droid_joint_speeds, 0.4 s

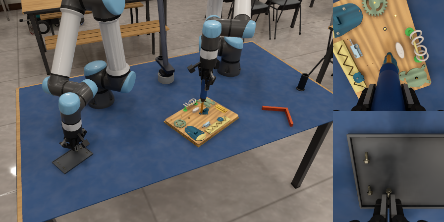R joints -43 7 136 139 101 111, 390 -610 31, -18 -9 -98, 45 -89 0, 2. L joints 34 5 106 111 90 122, 400 31 204, -1 0 -100, -100 4 1, 32. Camera 1337 -579 925, -71 31 -63, 40 92 1

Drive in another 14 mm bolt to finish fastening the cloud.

[0.01, -0.08, -0.03, -0.11, 0.00, 0.01, 1.00, 0.00, -0.03, -0.05, -0.09, 0.00, 0.00, 1.00]
